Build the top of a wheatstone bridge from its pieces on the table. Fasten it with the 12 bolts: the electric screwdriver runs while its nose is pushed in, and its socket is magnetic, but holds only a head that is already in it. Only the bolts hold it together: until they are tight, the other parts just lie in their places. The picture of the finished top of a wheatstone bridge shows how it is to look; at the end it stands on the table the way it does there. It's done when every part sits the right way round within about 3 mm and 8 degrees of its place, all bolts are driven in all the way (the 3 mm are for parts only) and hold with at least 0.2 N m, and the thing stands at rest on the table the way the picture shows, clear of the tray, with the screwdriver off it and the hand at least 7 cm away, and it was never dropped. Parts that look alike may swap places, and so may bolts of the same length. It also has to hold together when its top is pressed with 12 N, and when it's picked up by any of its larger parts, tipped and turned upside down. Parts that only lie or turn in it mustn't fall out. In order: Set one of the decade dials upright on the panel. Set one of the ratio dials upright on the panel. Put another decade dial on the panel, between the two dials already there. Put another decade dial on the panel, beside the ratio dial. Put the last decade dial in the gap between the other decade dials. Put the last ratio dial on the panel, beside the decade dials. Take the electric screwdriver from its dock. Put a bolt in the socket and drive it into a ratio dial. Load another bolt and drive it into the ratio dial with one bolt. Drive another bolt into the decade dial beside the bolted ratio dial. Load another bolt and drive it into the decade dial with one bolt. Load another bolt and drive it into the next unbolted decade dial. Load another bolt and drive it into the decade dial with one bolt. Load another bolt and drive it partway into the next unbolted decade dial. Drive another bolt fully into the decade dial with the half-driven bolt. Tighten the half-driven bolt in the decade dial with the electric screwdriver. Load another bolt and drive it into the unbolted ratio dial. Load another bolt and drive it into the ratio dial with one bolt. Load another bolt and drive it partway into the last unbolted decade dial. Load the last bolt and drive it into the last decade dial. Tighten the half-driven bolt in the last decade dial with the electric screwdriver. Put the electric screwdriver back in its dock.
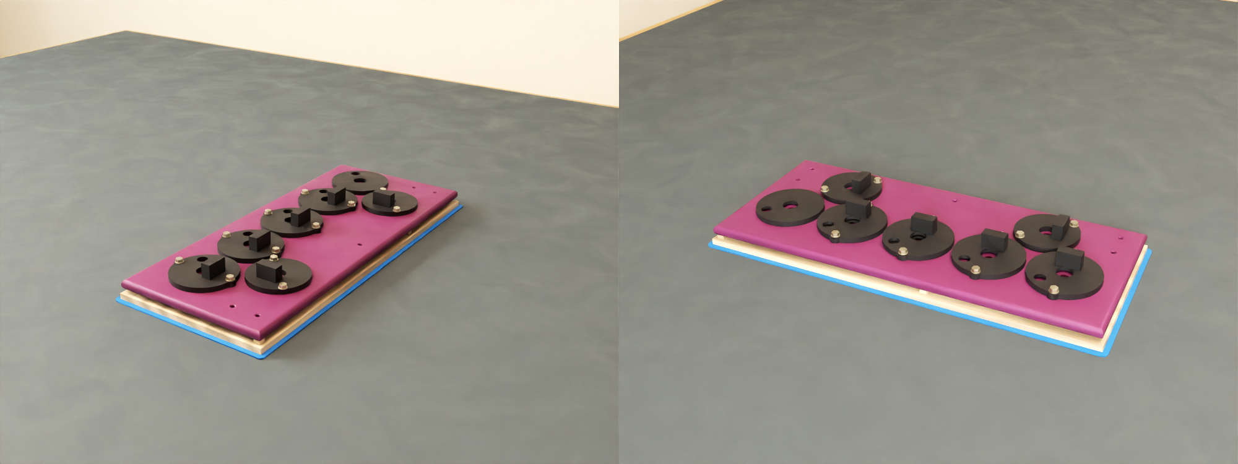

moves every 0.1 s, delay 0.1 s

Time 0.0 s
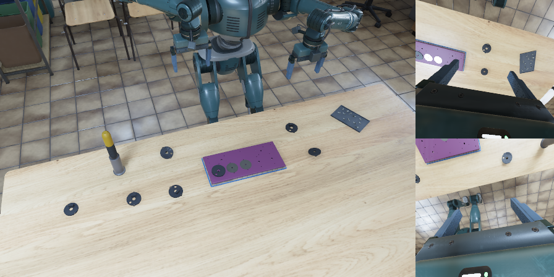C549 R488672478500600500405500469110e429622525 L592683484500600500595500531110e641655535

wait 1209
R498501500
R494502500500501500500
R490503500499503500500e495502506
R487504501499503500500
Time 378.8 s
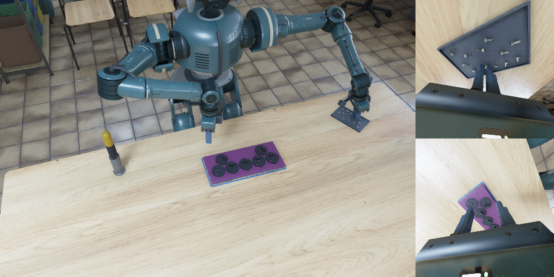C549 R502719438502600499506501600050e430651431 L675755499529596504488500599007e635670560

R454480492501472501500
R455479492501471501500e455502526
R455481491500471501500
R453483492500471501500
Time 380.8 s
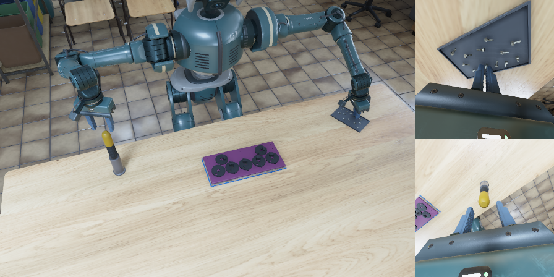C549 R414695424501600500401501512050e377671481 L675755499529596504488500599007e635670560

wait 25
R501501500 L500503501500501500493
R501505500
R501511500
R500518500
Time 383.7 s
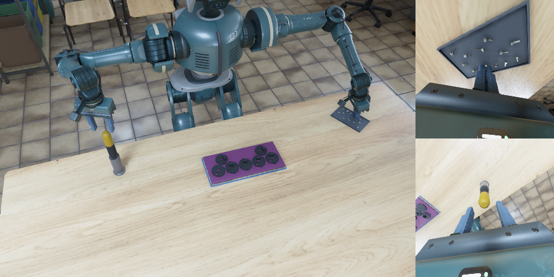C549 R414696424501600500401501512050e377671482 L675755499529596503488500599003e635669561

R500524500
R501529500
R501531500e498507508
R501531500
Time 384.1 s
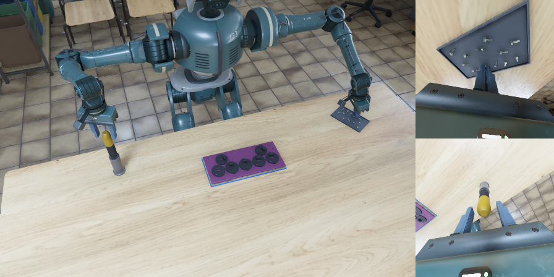C549 R414706424501600500401501512050e376672485 L675755499529596503488500599002e635669561

R501528499
R501521499
R500513500
R500507500
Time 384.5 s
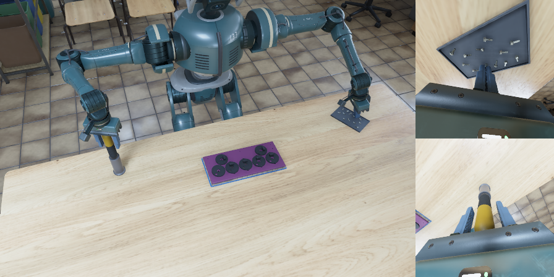C549 R414718423501600500401501512050e376674487 L675755499529596503488500599002e635670561

hold
hold
R500501500500500500460
R500501500500500500460
R500501500500500500460
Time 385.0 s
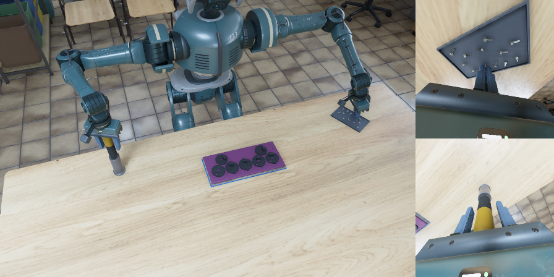C549 R414719423501600500401501512049e376674487 L675755499529596503488500599002e635670561

R500501500500500500460
hold
hold
hold
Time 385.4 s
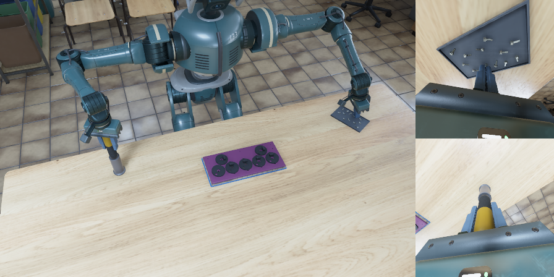C549 R414719423501600500401501512030e376674487 L675755499529596503488500599002e635670561

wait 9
R500499500 L500501500
R500496500 L500498499
R500488500 L498493498499499501500
R500476499 L492489496498498503500
R501466499 L483488492497497505500
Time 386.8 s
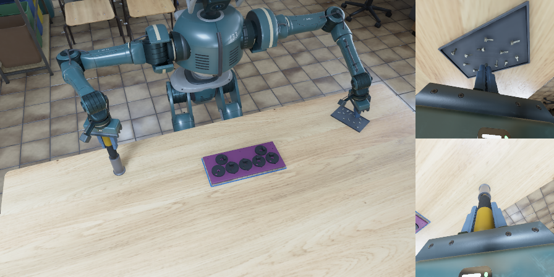C549 R414717424501600500401501512030e376674487 L675754498529596503488500599002e635670561

R501458500 L473490485495495507500
R504456500 L465493481493493509500
R512462501501500499500 L460497479493493511500
R522471502502500499500 L457499478493493512500
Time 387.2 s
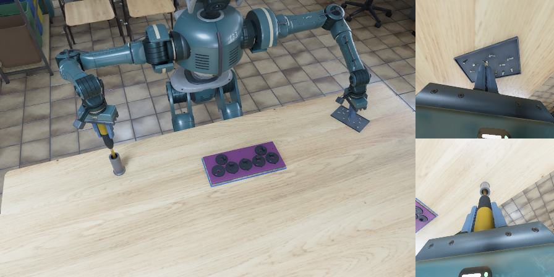C549 R415701423501600500401501512030e377672483 L664749493519598498480506598002e635668562

R535482503502500497500 L456499476493492513500
R542491504502500496500 L457499476493492513500
R545498504502500497500 L458497476494492513500
R546500503503500497500 L458497476494492513500
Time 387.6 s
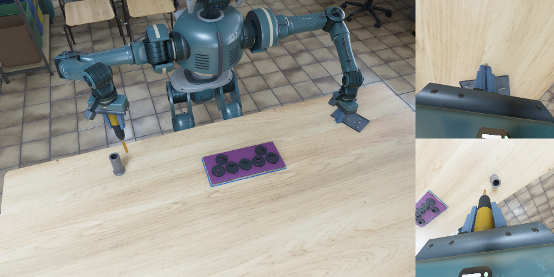C549 R429692425504600503401504512030e380668474 L645748483501599489467511594002e635670560

R547501503503500496500e514487476 L458497477494493513500
R546500504502500496500 L457497478495493513500
R543499505502500496500 L456497478495493514500
R542499505503500496500 L457498479496493514500
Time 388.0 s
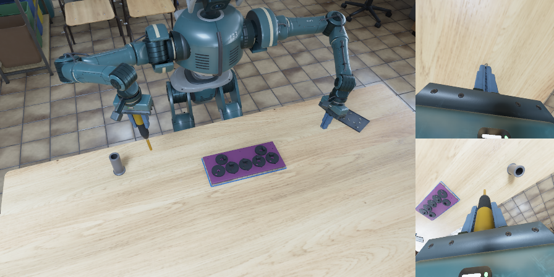C549 R449692426509599507401508512030e386662463 L626747473484597480454511588002e636673556

R545499505503500496500 L457496479496492514500
R547500506502500497500e523487476 L458495480496493514500
R547501507502500497500 L464495481497494512500
R546501508502500496500 L471496484498495510500
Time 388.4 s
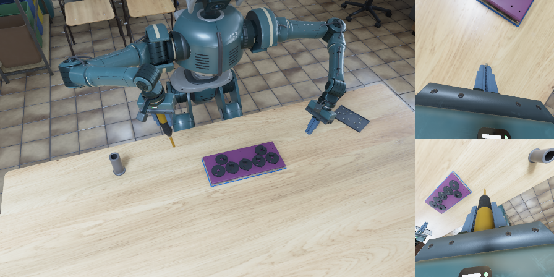C549 R469692428514598511402512512030e395658452 L607745464467590472443505582002e637679552

R544501508502500496500 L480497489499497507500
R544501507503500496500e528491480 L488498493499498504500
R545500506503500496500
R545500505502500496500 L499500500
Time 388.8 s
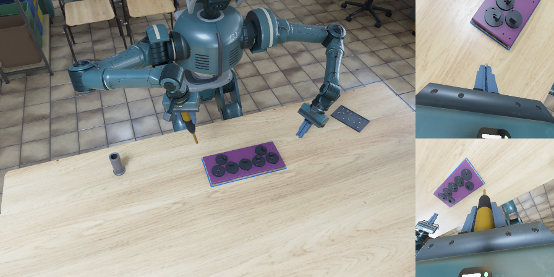C549 R489693432519597515402517513030e407654442 L598744458459585468438500579002e637682548

R544500506502500496500
R544500506502500497500
R545500505502500497500e536495487
R545501504502500496500
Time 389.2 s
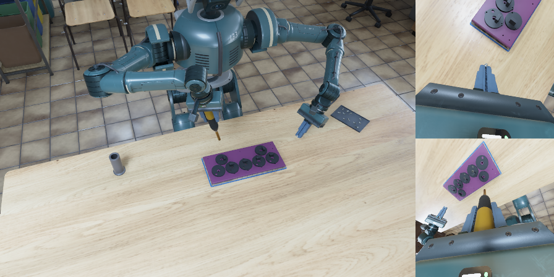C549 R508693435523596518403521514030e422652434 L597744458459585468438500579002e637682548

R545501504502500496500
R544501505503500496500
R544501505503500496500e536499494
R544501505502500496500
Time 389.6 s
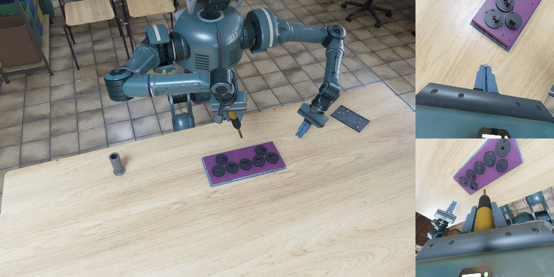C549 R528694437528593522404525514030e439652430 L597744458459585468438500579002e637682548

R545501506502500496500
R546501505502501496500
R546501504502501497500
R546501504502500497500
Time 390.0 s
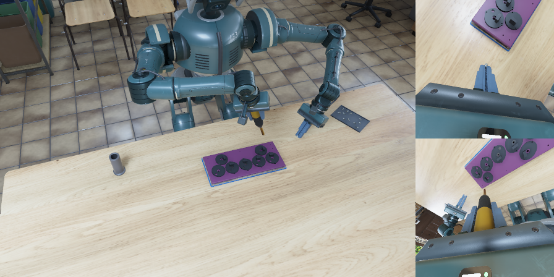C549 R548695439533591526406530516030e456653428 L598744458459585468438500579002e637682548

R546501503502500496500
R544504503502500496500e537506508
R539510504502500496500
R531514506502500496500
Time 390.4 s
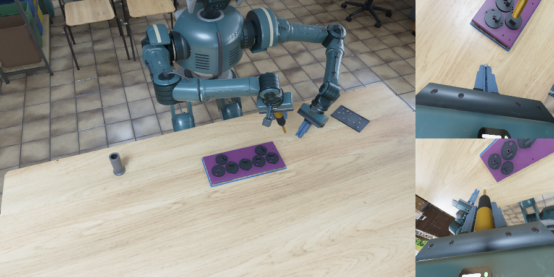C549 R569697441537588529407533517030e474655431 L597744458459585468438500579002e637682548

R519515505
R509511503501500499500
R502505500
R500501500500500499500
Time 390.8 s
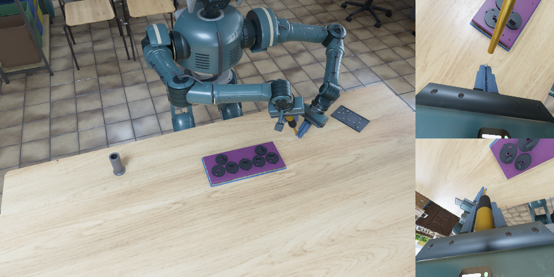C549 R578703443540586531408536518030e482660433 L597744458459585468438500579002e637682548

hold
hold
hold
hold
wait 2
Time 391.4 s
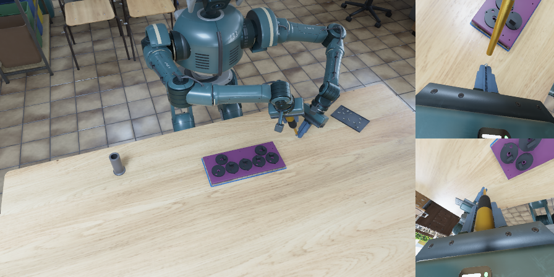C549 R578703443540586531409536518030e482660433 L598744458459585468438500579002e637682548

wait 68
L500499500
L499496498
L497491496
L495487495
L495486494
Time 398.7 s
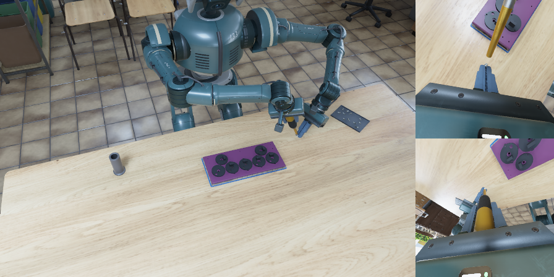C549 R578703443540586531409536518030e482660433 L597742457459585468438500579002e637682547

L496490496
L497493497
L497495498
R500499500501502500500
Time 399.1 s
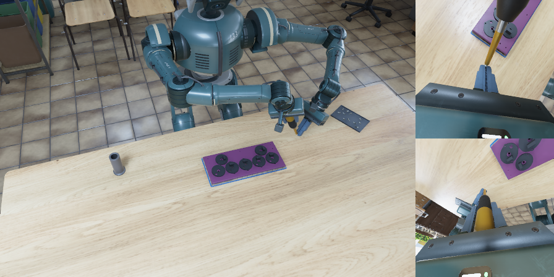C549 R578703443540586531409536518030e482660433 L595737455459585468438500579002e637682546

R500499500505510503500 L499498499
R500499500509519507500
R500499501510523508500
R500500501511524508500 L499500499
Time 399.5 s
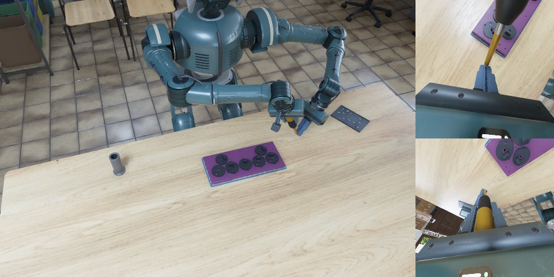C549 R578703443540586531411530534030e482659433 L595737455459585468438500579002e637682545

R500500501511524508500 L500500499
R500500501511523508500e500493502
R500500501511523508500 Le501498500
R500499500512523508500 L501499501500500500500
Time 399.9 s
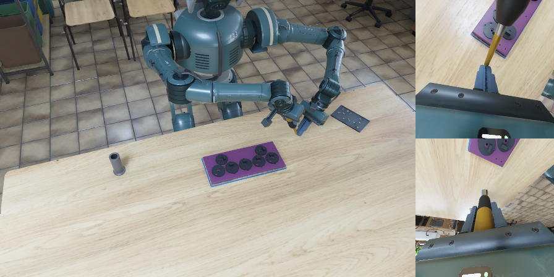C549 R578703443541586530427511567030e482657433 L595737455459585468438500579002e637683545

R500498500511523508500
R500499501511524508500
R500499501511524508500 L500501500
R500499500510521508500
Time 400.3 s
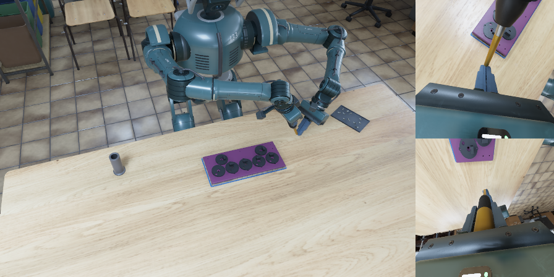C549 R578703444541586530456490589030e482654434 L595736455459585468438500579001e637682545

R500499500507513505500 L499500499
R499499500 L499499499
hold
hold
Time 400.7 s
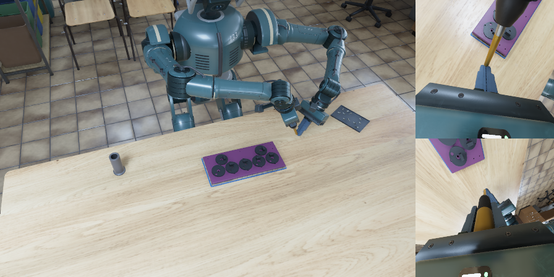C549 R578703443541587529477479595030e482653435 L595737455459585468438500579000e637682545

hold
hold
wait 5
L501500500
L502501501
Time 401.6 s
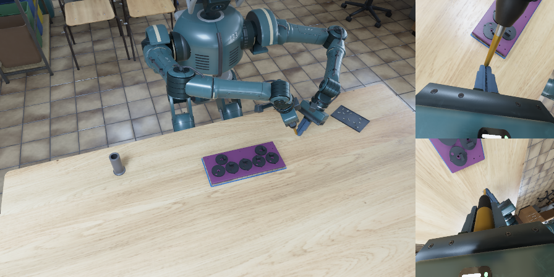C549 R578703443541587529476479595030e482653434 L595736455459585468438500579002e637682545

hold
R500499500500497499500 L500500500
R500499500496489496500 L499500500
R499499501492480493500
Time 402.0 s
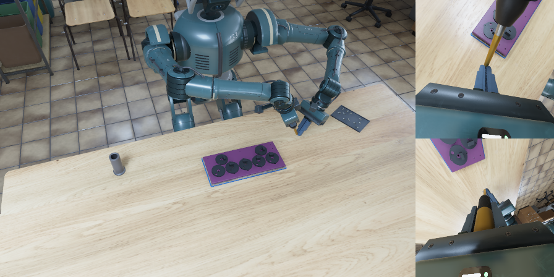C549 R578703443541586530472481594030e482653434 L595737455459585468438500579002e637682545

R500499501490476492500 L500500500
R500499500490476491500 L502499500
R499500500490476491500
R499500500490476492500e500502499 L500499501
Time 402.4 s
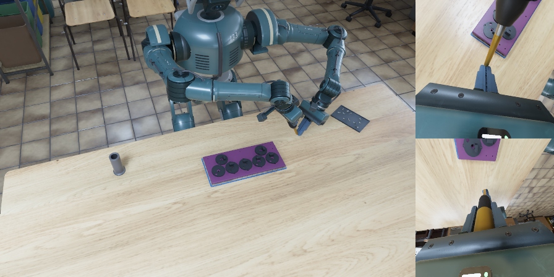C549 R578703443541586530440501580030e482656434 L595736455458585468438500579001e637682545

R499499501490476493500
R500500501490476493500 L500500500
R500500500490476492500
R500500500490476492500 L500500499
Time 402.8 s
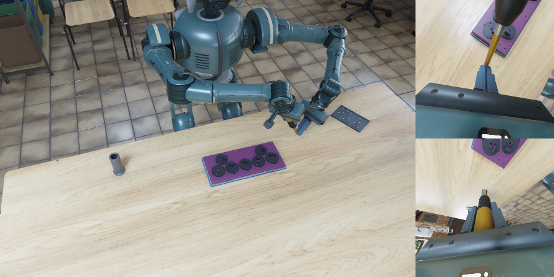C549 R578703443540586531417520552030e482657433 L595737455459585468438500579001e637681545

R499499501490476492500
R500499501491478492500
R500499501495487495500 L500499500
hold
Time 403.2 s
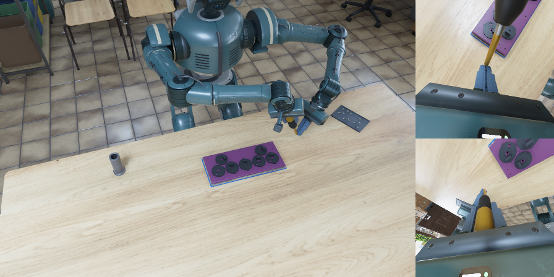C549 R578703443540586531409536519029e482660433 L595737455459585468438500579002e637681545

hold
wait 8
L500501500
L501503501
L503507503
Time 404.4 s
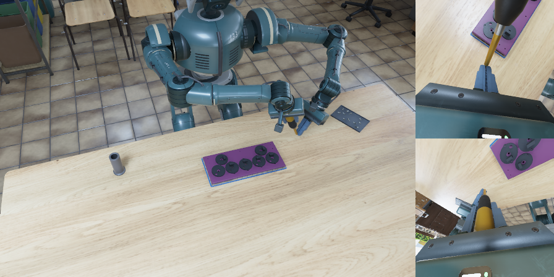C549 R578703443540586531408536518029e482660433 L595737455458585468438500579002e637681545

L505511505
L508514506
R500498500 L507512505
R500498501499500500500 L504511504
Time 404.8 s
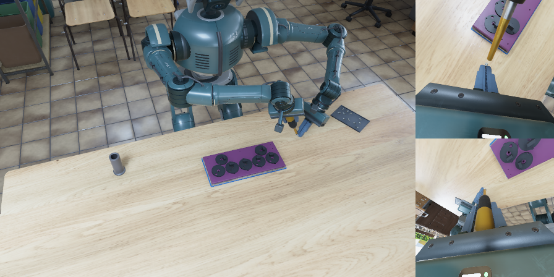C549 R578703443540586532408536518029e482660433 L597741457459585468438500579002e637681547

L502508503
hold
L501501501
hold
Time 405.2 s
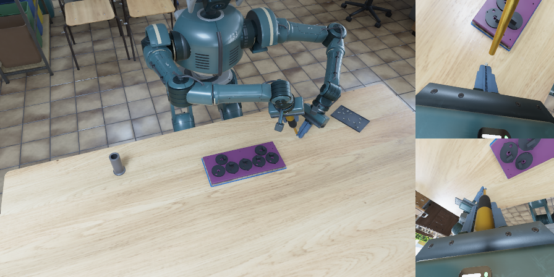C549 R578703444540586531408536518029e482660433 L598744458459585468438500579002e637681548

L500500500
hold
hold
hold
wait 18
